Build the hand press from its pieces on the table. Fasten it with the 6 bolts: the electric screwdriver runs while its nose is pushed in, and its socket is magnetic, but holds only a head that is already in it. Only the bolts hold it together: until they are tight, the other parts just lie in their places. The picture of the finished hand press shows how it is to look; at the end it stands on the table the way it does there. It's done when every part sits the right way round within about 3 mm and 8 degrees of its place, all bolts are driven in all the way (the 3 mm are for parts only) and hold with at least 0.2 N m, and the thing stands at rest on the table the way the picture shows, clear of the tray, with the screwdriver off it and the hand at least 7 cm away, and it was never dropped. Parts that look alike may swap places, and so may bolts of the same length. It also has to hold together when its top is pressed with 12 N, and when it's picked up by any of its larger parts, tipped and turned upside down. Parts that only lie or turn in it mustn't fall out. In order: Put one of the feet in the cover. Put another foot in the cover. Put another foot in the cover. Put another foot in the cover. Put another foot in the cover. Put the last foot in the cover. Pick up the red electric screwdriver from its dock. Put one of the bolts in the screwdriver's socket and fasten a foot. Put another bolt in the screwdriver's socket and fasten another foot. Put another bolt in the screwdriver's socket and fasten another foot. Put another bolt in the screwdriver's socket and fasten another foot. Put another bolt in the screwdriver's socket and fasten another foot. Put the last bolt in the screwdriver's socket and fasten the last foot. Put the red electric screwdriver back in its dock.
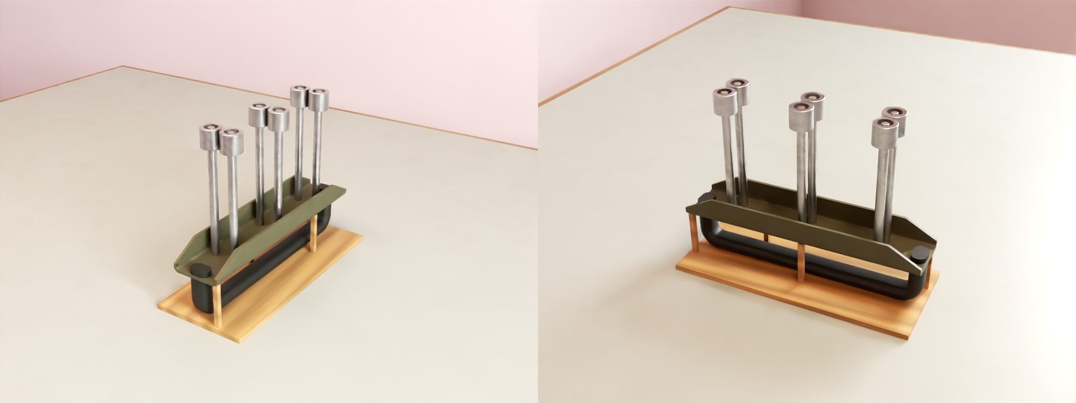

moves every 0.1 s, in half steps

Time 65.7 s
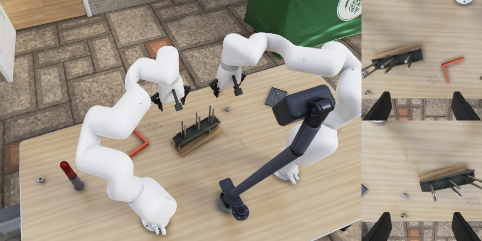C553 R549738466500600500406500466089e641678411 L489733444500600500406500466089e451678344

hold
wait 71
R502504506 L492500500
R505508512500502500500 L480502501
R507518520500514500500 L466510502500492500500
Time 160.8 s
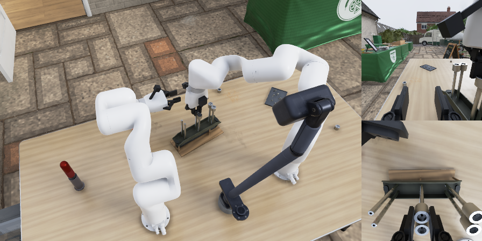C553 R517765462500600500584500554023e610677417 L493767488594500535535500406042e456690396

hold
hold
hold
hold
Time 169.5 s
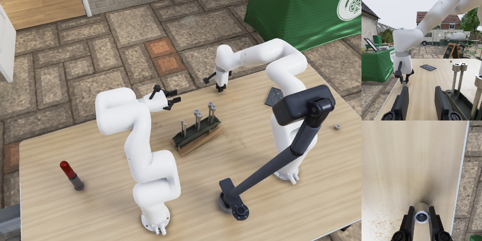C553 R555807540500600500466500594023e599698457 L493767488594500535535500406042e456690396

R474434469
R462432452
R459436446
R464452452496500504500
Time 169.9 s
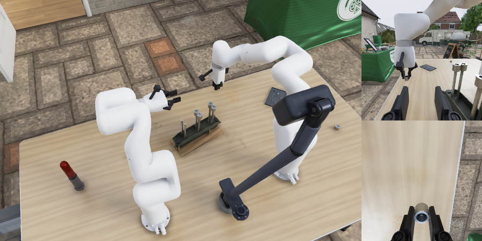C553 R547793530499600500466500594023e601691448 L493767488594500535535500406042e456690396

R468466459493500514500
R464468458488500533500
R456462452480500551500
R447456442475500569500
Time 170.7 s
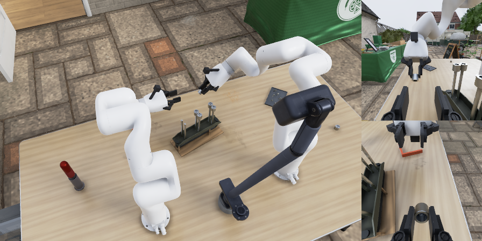C553 R526776506422556471465501594023e614684443 L493767488594500535535500406042e456690396

R435454443468502590500e512524547
R437458449474502577500
R442468461479502561500
R455478474486502543500
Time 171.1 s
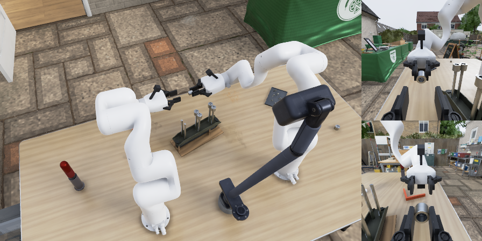C553 R513768495406506466466500594023e615689452 L493767488594500535535500406042e456690396

R465490482493500522500
R482496493
R492500496498500502500
hold
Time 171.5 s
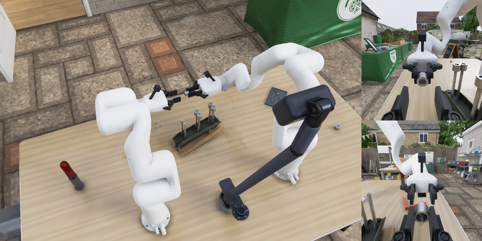C553 R509767494406499466466500594023e614692456 L493767488594500535535500406042e456690396

hold
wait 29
L502500500
L512502503
L526502507
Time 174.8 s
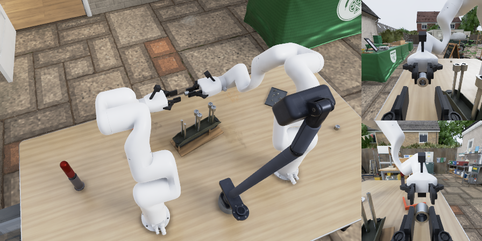C553 R509767494406499466466500594023e614692456 L494767488594500535535500406042e456690396

L534502508
L533500510
L529500511
L524500507
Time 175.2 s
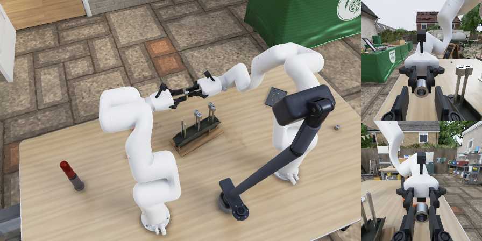C553 R509767494406499466466500594023e614692456 L501768490594500534534500406042e458691397

L512500505
hold
hold
L500500500500500500460
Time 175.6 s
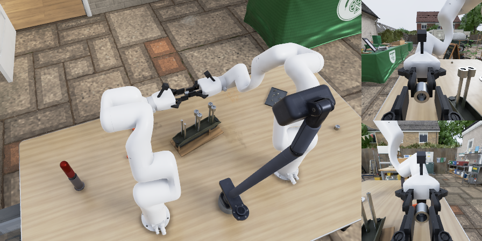C553 R509767494406499466466500594023e614692456 L502768491594500535535500406042e459691397

L500500500500500500460
L500500500500500500460
L500500500500500500465
hold
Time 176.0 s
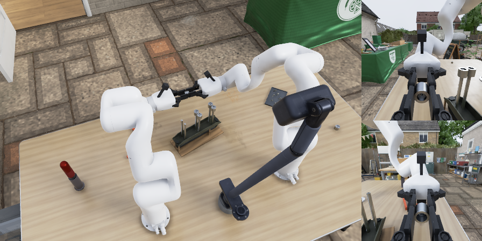C553 R509767494406499466466500594023e614692456 L502768491594500535535500406023e459691397

hold
hold
hold
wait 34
R500500500500500500519
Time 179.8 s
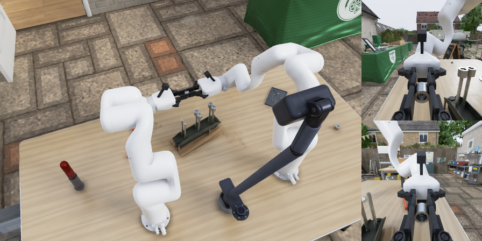C553 R509767494406499466466500594023e614692456 L502768491594500535535500406023e459691397

hold
hold
hold
hold
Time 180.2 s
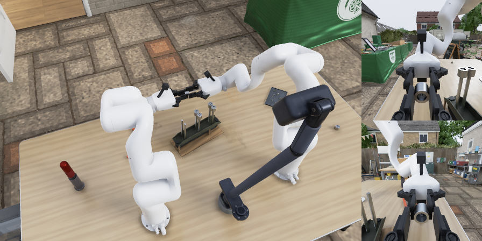C553 R509767494406499466466500594042e614692456 L503768491594500535535500406023e459691397

hold
L498500500
R510500504 L492500496
R524500509 L482498493
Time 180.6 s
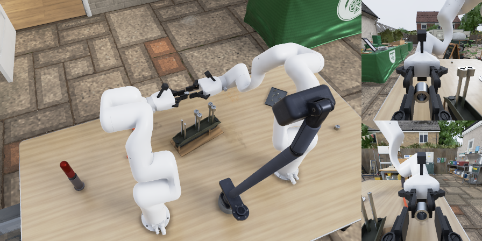C553 R511767494406499466466500594042e615692456 L501768491594500535535500406023e459691397

R541502510 L478490491498502502500
R552502504 L483480487498506506500
R570506497502500496500 L491470476495518518500
R588512494504500490500 L490464464492530534500
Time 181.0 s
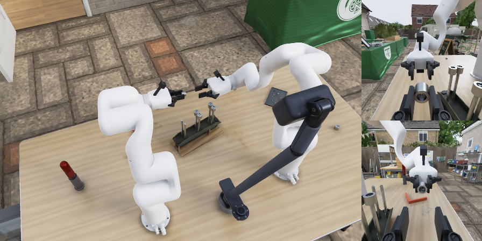C553 R524768495406502467467500594042e618690453 L498763486596509527527500404023e459688393

R598514487505498484500 L496460450492544550500
R605516483507498480500 L501462438495554562500
R611516485509498480500 L503466436499558568500
R611516483507498478500 L503470438505558570500
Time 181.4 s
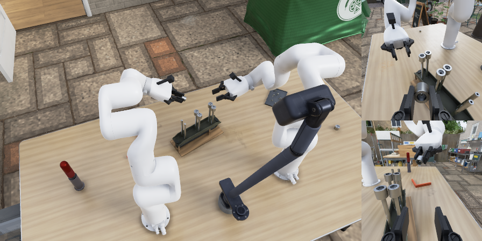C553 R547772492407517467466500594042e623683443 L498756474585552491489501401023e463682384

R611516485509498476500 L505474438513560569500
R607518483509498474500 L507478440519560567500
R613518485509500472500 L509482437527560565500
R607516485509498472500 L509484439535558560500
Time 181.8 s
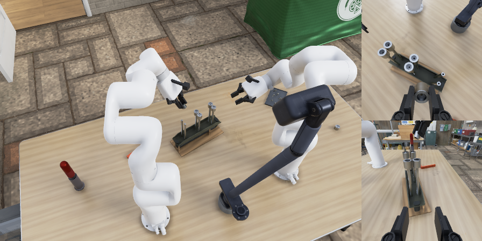C553 R571775488412537469467500594042e625679431 L500751460543587475447502415023e468678373

R607518485511498471500 L509490437541556556500
R607520485511498469500 L513498435542554550500
R611520487510498467500 L513512443540548540500
R609518487510498467500 L510524459531536529500
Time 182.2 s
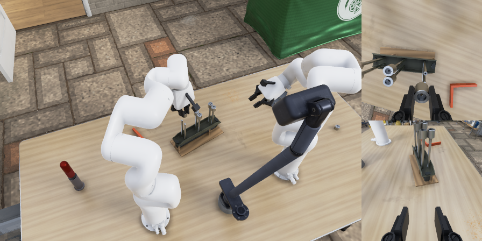C553 R594779485423557473467500594042e625677422 L502752448506600493420501440023e470676352

R609518485510500467500 L505528474519522515500
R609518485510504467500 L505522488510510506500
R607520485508516468500 L502514496
R607520487508528466500
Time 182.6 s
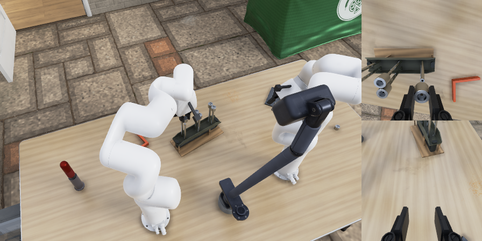C553 R615783482435573481472500596042e624676412 L503756445501600500416500446023e470676346

R609518485506538466500
R611518485502544466500 L500500500
R611516485500548466500e470504461
R609518485498552466500
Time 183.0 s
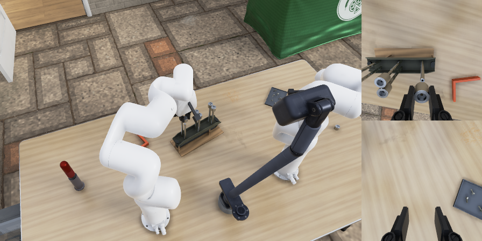C553 R642787479454589504509500600042e619676402 L503756446501600500416501446023e469676345

R607518487494554468500
R611518485493556470500
R613516483491556470500
R611520481487554473500
